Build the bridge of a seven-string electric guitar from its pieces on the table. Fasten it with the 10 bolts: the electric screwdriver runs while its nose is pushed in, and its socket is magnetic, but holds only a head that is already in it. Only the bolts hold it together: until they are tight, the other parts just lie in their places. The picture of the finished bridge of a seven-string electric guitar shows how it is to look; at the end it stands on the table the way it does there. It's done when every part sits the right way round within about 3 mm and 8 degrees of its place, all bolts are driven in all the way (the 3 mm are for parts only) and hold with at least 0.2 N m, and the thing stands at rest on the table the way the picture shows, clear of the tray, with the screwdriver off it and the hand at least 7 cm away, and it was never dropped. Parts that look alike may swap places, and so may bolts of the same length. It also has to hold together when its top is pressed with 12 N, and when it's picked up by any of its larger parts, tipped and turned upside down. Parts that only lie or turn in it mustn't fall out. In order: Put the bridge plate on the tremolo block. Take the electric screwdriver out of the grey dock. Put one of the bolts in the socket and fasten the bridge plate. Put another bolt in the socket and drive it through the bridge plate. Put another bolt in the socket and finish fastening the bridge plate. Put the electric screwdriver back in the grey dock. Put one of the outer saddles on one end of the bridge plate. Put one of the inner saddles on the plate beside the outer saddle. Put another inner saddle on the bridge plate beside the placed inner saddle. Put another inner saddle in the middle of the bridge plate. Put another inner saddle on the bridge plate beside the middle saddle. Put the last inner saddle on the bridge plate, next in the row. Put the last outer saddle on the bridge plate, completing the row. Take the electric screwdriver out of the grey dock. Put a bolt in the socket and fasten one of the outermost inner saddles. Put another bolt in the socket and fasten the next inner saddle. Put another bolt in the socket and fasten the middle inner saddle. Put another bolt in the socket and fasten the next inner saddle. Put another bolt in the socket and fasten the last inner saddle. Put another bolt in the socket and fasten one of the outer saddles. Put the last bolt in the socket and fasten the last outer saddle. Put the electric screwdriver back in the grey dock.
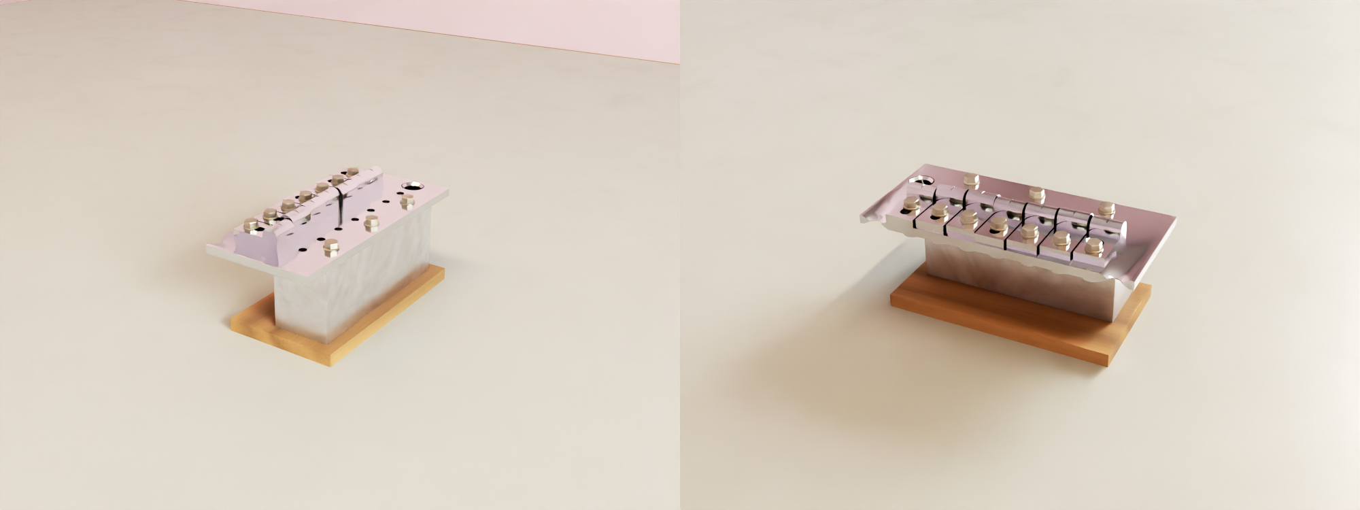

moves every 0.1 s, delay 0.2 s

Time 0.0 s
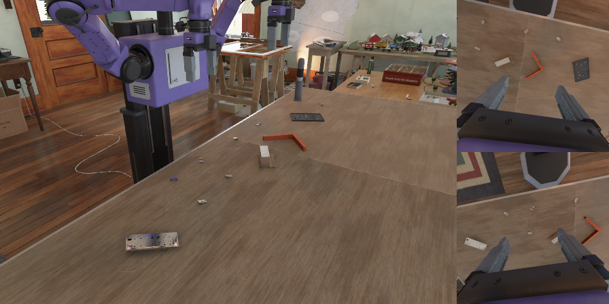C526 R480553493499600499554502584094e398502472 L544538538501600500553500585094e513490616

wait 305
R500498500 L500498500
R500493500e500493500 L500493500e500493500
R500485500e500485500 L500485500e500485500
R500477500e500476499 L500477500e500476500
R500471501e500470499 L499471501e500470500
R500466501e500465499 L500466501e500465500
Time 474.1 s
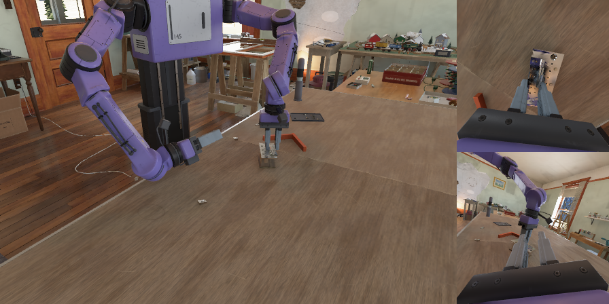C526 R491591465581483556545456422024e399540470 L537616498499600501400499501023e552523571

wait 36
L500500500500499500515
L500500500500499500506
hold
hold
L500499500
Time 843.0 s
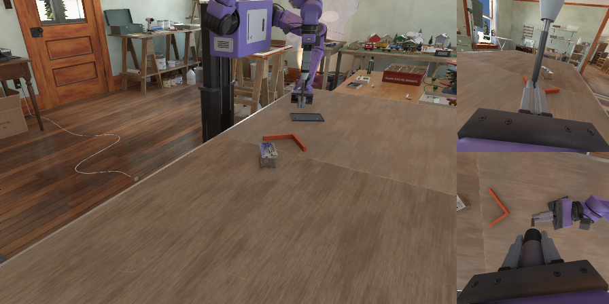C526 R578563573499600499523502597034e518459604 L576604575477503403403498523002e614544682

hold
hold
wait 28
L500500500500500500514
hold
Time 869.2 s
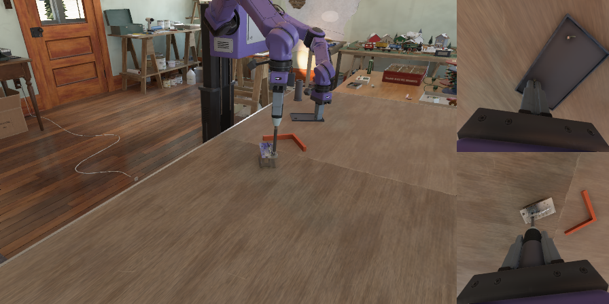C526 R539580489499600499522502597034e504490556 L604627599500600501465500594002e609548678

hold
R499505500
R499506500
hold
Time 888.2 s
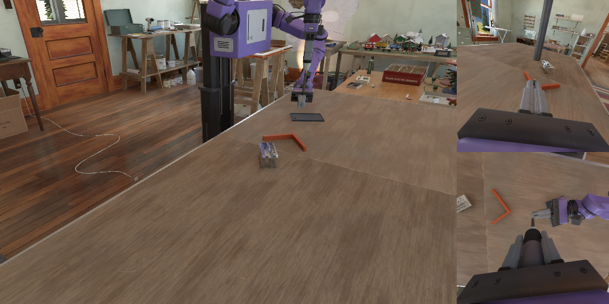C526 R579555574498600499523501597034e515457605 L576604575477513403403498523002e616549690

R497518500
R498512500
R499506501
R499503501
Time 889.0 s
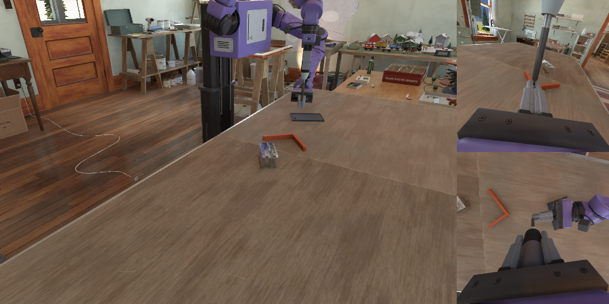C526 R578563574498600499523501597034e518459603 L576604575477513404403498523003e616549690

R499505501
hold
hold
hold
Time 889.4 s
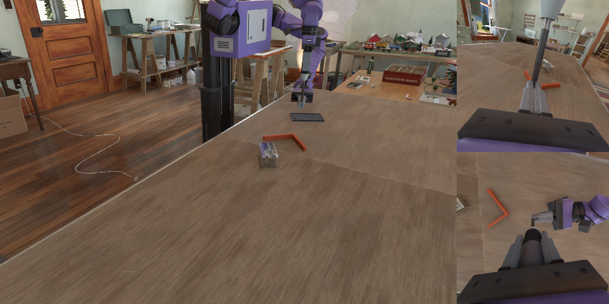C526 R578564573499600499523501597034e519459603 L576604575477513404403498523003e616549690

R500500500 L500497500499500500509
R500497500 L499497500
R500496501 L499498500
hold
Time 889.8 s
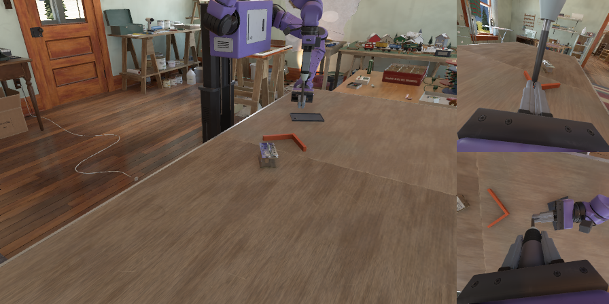C526 R578564573498600499522502597034e519459603 L576604575477513404403498523003e617549690

hold
hold
hold
hold
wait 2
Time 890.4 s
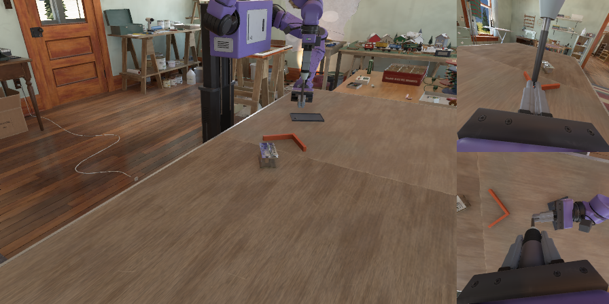C526 R578563573498600498523502597034e518459604 L576604575477513404403499523003e617549690

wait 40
L500499500500500500515
L500500500500500500513
hold
R499499500
hold
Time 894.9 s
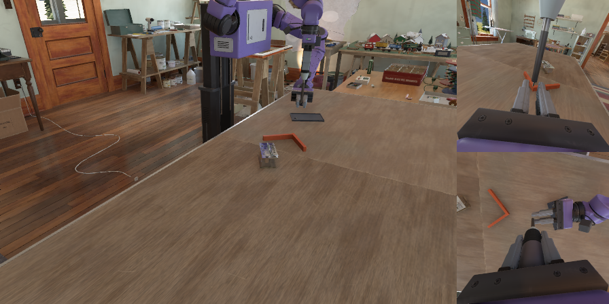C526 R578563574498600499523501597034e518459603 L576604575477513404403498523016e616549690

hold
hold
R499496499 L501497506
R498491497500499500500 L503493513501499499500
R494490490501498499500 L506492518505498497500
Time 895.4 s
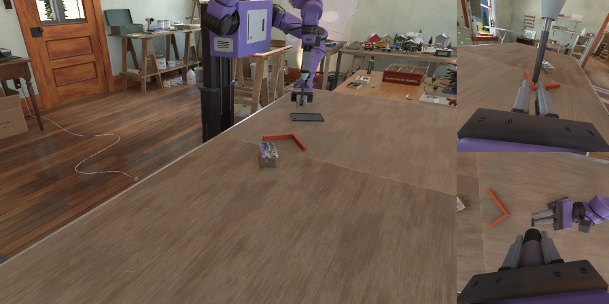C526 R577563573498600499523501597034e518459603 L576604575477513404403499523016e617549690

R488495482502497498500 L508493518508497494500
R483501473502496498500 L509496518512497492500
R481505466502495498500 L511499518515497491500
R480505464502495498500 L513501521517498491500
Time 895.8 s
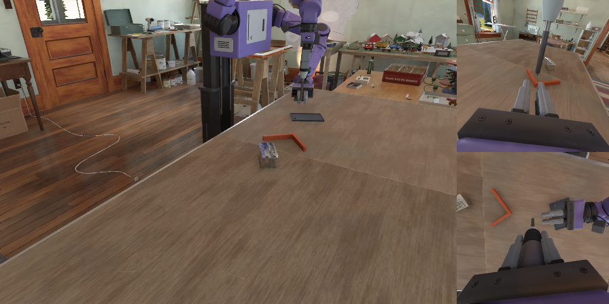C526 R574561568500600501519499598034e514458599 L579601582481522404402503520016e621542695

R480505464501496498500 L516502524519499491500
R480505466500497498500 L519502528520500492500
R479506466500498499500 L520501531521502493500
R478506465500498499500 L522500535522504496500
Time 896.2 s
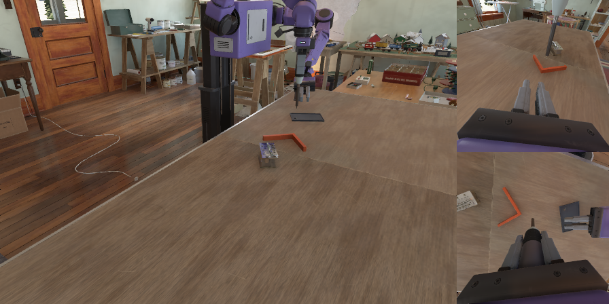C526 R567564554502600503514497599034e509460589 L584601591486545412402509520016e623522693

R478506463500499499500 L523499537522506499500
R479507463499500499500 L525498540519507503500
R479507463 L525497543515508507500
R480506464498501499500 L526496544508509511500
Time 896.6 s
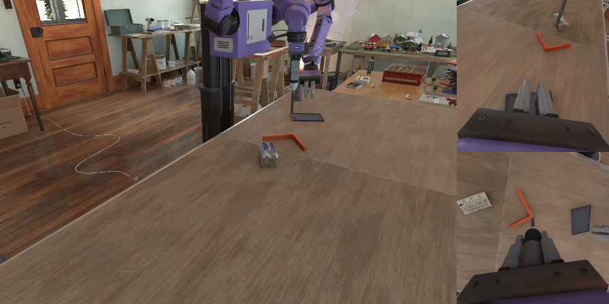C526 R559567541504600503512496599034e505463581 L592601604482566427404505528016e622505698

R480505464498501500500 L527494544501509514500
R479506465498502500500 L528493542494507515500
R478506465498503501500 L528492540488504514500
R478506465498503501500 L527492536484500512500
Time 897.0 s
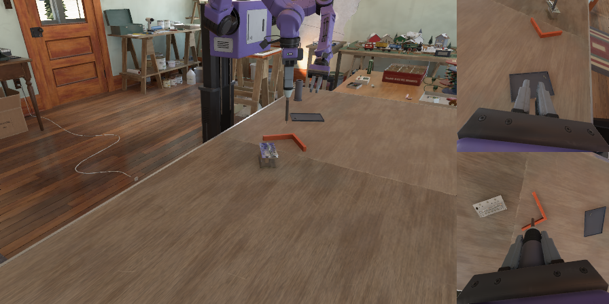C526 R552569527504600502513498599034e502467575 L602598619464565432408489538016e628515723

R478506464499504502500 L525492532481497509500
R479506466499504502500 L523493529480495506500
R482506469499504503500 L523493526479493504500
R485505474498504503500 L522494524479491502500
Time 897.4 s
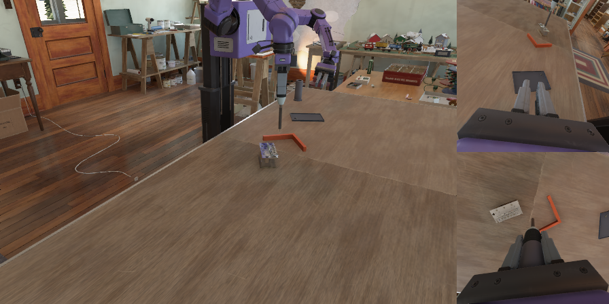C526 R544572514502600500518499598034e501472569 L610595631459544420409487539016e623532747

R488504479 L521495522480489501500
R491505485499503501500 L519496521482488499500
R495508492500502501500 L517496518484489499500
R498507497 L513497513488491498500
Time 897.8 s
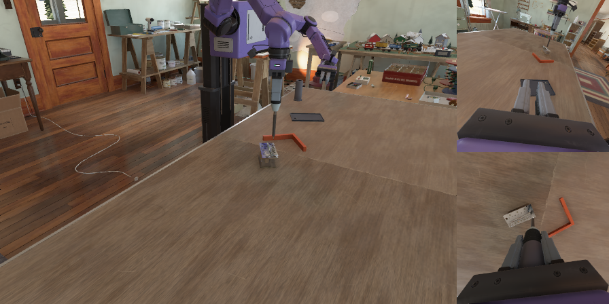C526 R539575506499600499522501598034e501475565 L617593639469522407405494530016e615541759

R500504500 L508499507
hold
hold
hold
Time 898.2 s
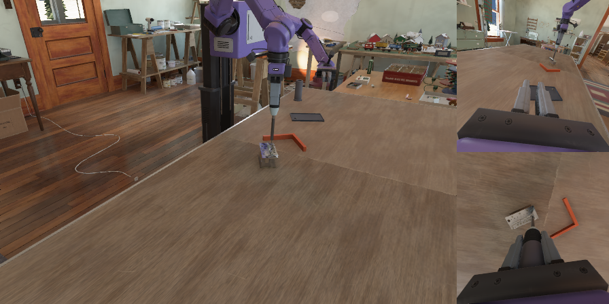C526 R539577505499600499523501597034e502477564 L620593642477513404403499523016e612543762

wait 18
R500499501
R501501500
R501503500
hold
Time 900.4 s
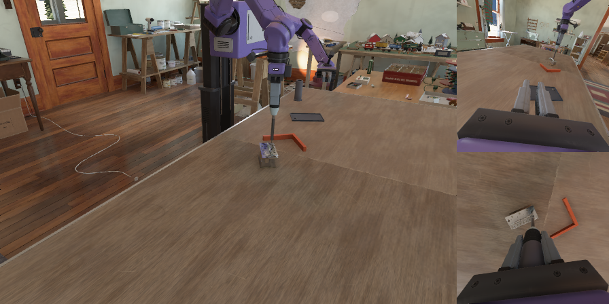C526 R539577505499600499523501597034e502477564 L620593642477512403403499523016e612543762

R500501500
R500500501
R500500501
R500500500
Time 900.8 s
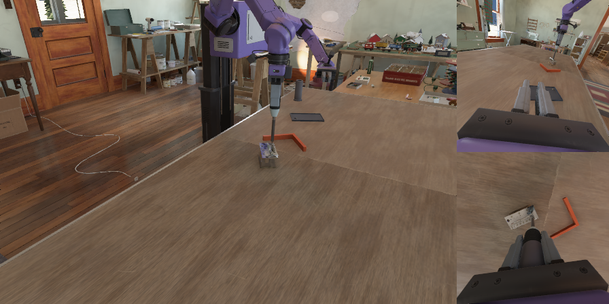C526 R539578505499600499523501597034e502477564 L620593642477512403403499523016e612543762

R500501500
R500501500
R500501500
R500500500
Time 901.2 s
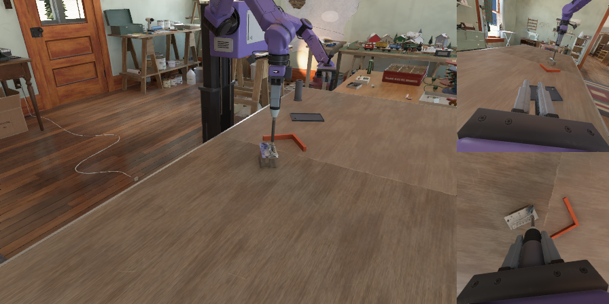C526 R539579505499600499523501597034e503478563 L620593642477512403403499523016e612543762

R500500501
R500501501
hold
R500501501
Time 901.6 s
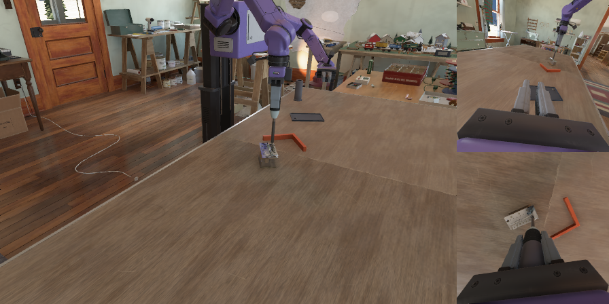C526 R539579505499600499523501597034e503478563 L620593642477512403403499523016e612543762

R499501500
hold
R500499500
hold
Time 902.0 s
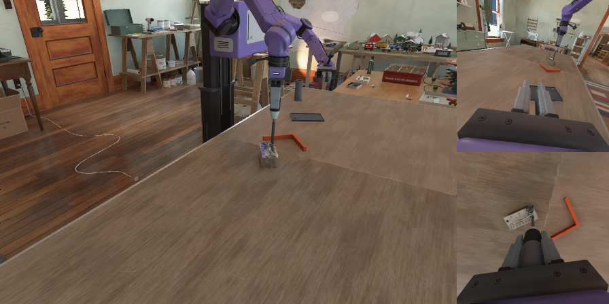C526 R539580505499600499523501597034e503478563 L620593642477512403403499523016e612543762

hold
hold
hold
hold
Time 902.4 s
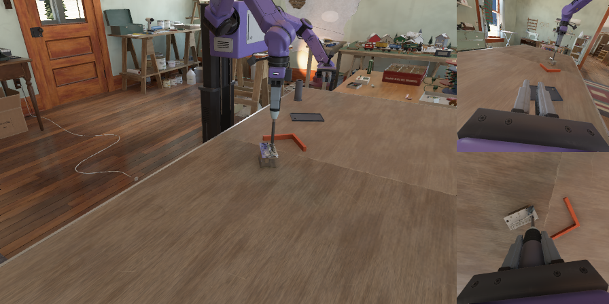C526 R539580505499600499523501597034e503478563 L620593642477512403403499523016e612543762

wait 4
R499501501
R499505501
R499507500
R500508500
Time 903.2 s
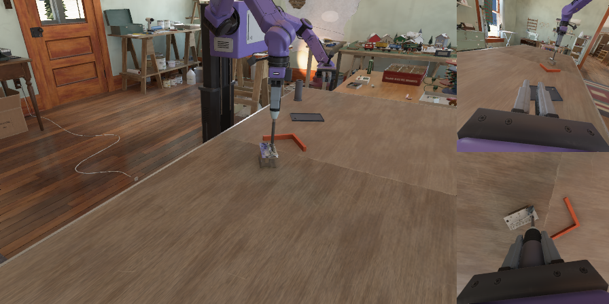C526 R539580505499600499523501597034e503478563 L620593642477512403403499523016e612543762

hold
R500505500
hold
R499505500
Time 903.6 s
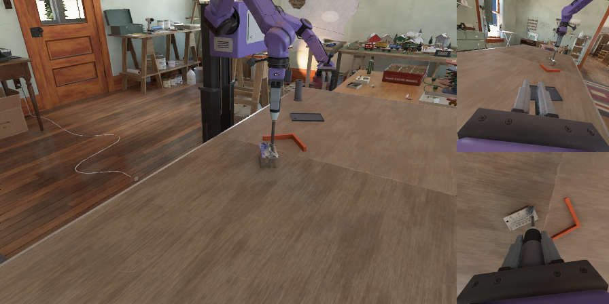C526 R539581505499600499523502597034e503479563 L620593642477512403403499523016e612543762

hold
hold
R499506500
hold
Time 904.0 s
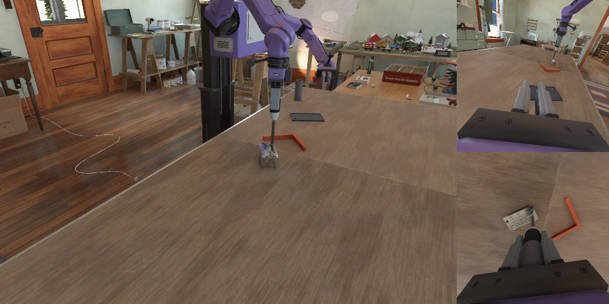C526 R539581505499600499523502597034e503479563 L620593642477512403403499523016e612543762

hold
hold
hold
hold
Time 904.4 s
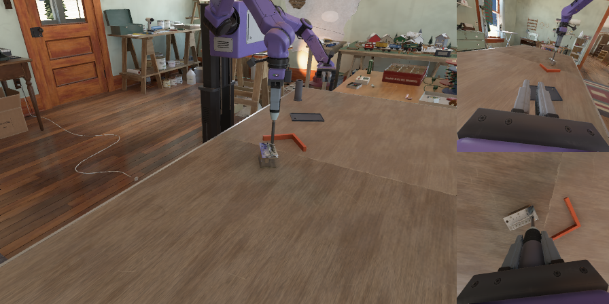C526 R539581505499600498523502597034e503479563 L620593642477512403403499523016e612543762

hold
hold
hold
hold
